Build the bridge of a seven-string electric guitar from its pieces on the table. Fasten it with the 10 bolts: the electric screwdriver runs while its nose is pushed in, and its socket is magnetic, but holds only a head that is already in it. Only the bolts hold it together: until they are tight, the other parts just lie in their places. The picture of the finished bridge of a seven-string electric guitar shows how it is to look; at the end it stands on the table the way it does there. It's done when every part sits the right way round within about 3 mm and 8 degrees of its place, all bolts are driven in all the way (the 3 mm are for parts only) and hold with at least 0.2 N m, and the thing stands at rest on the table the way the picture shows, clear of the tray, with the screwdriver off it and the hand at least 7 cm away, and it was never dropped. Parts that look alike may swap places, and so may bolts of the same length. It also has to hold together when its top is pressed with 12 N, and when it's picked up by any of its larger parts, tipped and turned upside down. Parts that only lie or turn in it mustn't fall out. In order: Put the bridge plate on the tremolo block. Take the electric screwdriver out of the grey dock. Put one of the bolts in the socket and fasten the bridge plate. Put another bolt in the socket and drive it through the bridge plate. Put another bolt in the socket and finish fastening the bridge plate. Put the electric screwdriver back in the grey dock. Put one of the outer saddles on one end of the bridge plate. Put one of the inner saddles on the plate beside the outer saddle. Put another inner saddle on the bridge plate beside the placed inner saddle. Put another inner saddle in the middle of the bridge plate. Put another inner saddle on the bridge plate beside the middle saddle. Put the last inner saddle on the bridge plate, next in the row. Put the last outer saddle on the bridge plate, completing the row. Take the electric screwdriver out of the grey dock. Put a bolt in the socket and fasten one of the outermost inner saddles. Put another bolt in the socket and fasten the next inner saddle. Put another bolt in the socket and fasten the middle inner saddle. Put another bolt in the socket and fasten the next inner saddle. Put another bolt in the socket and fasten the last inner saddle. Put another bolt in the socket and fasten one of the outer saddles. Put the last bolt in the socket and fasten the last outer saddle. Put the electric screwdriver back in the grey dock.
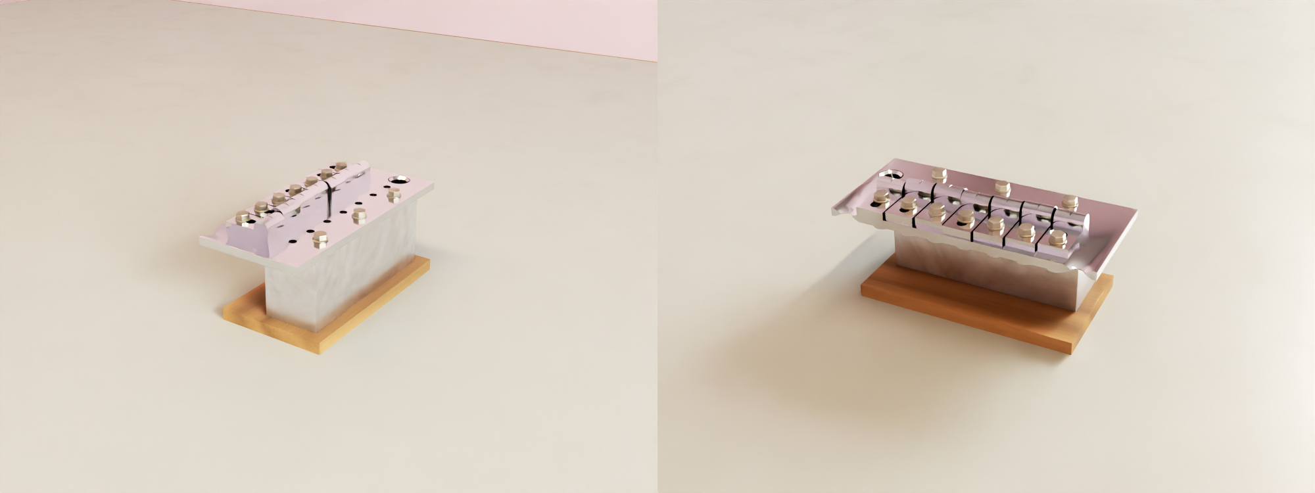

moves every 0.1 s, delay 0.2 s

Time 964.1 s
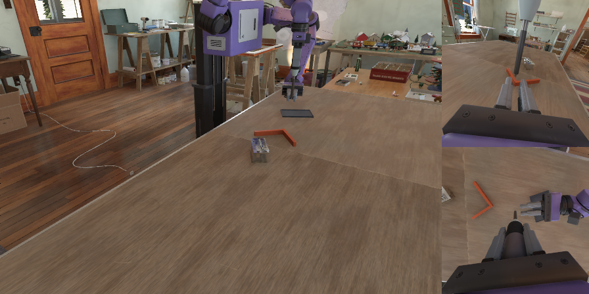C526 R576561570500600501518499598034e516459601 L577601583474518405404502526017e617527682

R482505459503491497500 L490495547516509487500
R482504459503492497500 L491495548516510488500
R482504460502493497500 L491495549516510488500
R482504461501494497500 L493495550516510488500
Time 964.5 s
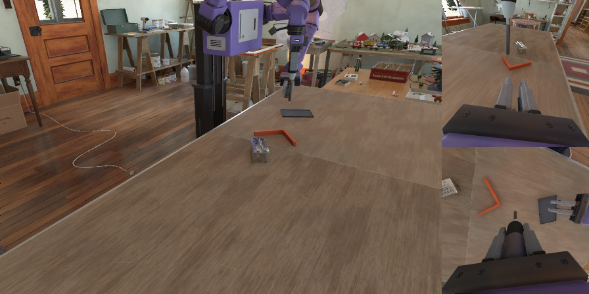C526 R571563557503600506508494600034e512460591 L575598597469537412407509536017e619514686

R481506460500495497500 L493496550516509488500
R482507459500497497500 L495496550516509488500e480451509
R482507458500498497500 L499497550516509488500
R482506458499499497500 L506498551516510487500
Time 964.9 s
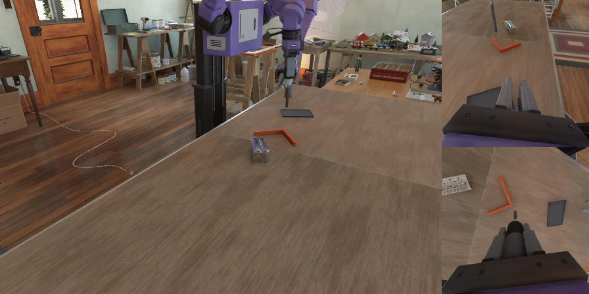C526 R564565540506599508500492600034e505465578 L572596617467560427415514550017e614491691

R481505458498500498500 L514501547516510488500
R482505460498502498500 L523505541516509488500
R482505460498503499500 L529507531515508489500
R482505459498504500500 L533509521513507490500
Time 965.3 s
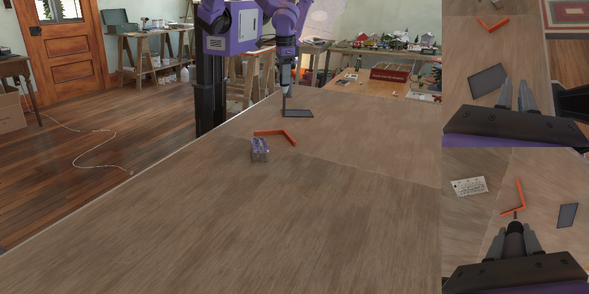C526 R557568525509599507499493600034e501470570 L576595634470577444424516563017e610480700

R481505457497505501500 L537511514513507490500
R482505458497505502500 L541513513514508489500
R482505458497506502500 L545514513515509489500
R481505458497507503500 L547513513515509488500
